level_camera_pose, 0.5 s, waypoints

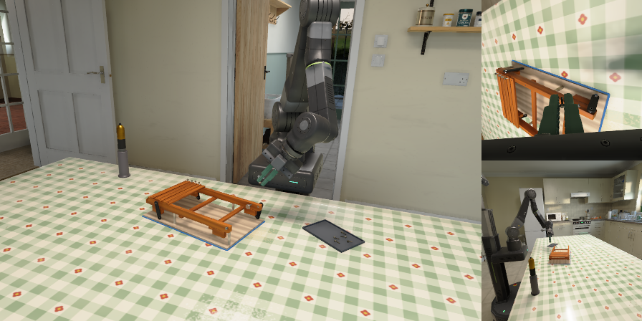R 78 383 983, -54 80 25, 74 60 -31, 6. Base. Camera 504, 1 31 95, 100 -3 0
R520596496446580525574560469006 B500500500

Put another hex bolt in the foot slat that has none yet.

R504594501455585527542547422000
